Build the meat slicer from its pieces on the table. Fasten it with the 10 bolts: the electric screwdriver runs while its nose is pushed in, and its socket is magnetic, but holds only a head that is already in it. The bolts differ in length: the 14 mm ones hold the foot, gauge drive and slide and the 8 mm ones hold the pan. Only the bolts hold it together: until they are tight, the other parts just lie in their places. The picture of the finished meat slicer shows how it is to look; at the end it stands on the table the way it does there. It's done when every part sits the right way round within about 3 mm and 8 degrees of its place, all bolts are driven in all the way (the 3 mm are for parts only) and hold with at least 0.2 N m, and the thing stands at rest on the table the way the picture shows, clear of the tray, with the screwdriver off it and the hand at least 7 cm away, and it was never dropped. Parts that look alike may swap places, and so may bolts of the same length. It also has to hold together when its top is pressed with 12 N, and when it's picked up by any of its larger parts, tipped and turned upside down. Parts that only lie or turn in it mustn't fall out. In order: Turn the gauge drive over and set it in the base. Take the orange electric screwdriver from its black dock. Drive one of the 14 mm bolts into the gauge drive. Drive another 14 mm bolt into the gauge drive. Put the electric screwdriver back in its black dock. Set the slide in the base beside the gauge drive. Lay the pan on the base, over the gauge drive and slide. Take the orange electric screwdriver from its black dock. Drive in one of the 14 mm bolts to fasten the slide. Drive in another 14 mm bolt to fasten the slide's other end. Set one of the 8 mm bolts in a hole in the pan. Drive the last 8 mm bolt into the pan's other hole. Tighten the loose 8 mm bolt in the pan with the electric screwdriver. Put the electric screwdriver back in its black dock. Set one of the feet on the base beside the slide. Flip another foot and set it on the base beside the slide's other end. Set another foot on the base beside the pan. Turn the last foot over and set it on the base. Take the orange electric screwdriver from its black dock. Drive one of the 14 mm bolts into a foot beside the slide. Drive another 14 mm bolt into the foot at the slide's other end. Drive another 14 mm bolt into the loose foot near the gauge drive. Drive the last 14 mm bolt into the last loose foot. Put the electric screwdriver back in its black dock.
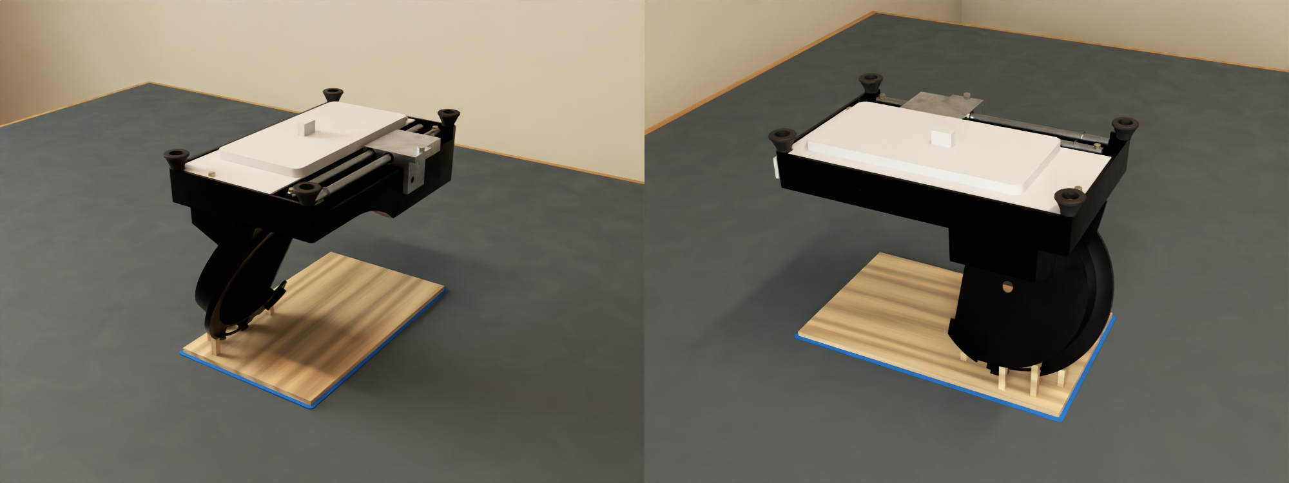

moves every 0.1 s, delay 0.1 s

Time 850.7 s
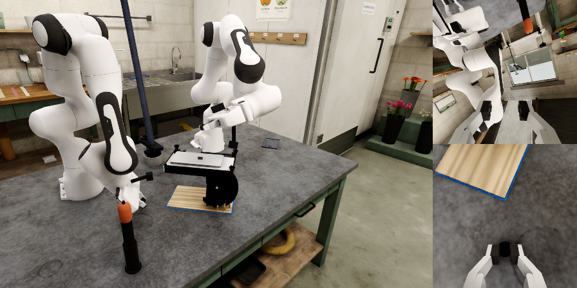C525 R429656448557581514525500403014e385506463 L488575441412529463528468409037e507508565

R486494494
R492497496
hold
hold
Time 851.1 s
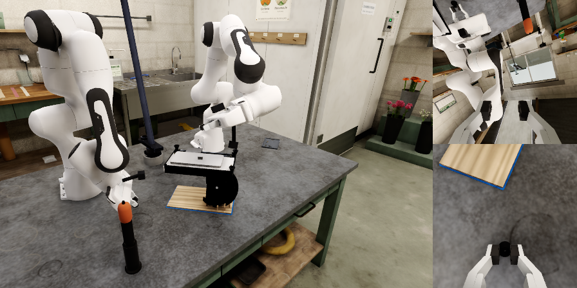C525 R425655447557581514524500403014e382505464 L488575441412529463528468409037e507508565

hold
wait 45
R500499499 L499500500
R502497496 L497501499503500503500
R505494490 L494501498506500507500
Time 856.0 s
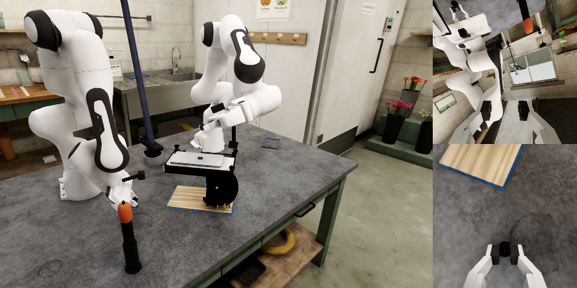C525 R425654446557581514524500403014e381505465 L488575441412529463528468409037e507508564

R508489483 L490502497511499512500
R510484477 L487502495515499516500
R512480472499500500500 L486503494517499518500
R512478472499500498500 L487503494518500519500
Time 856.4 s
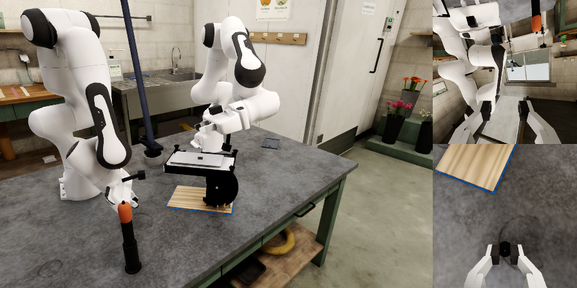C525 R428649438557581515525500403014e377503466 L483576439408520467532492406037e509511560

R513473477498498493500 L487502495519500519500
R513469484498495487500 L488503495519501519500
R514464492499492482500 L488503495519502519500e504510486
R514462498499490478500 L488504495519502518500
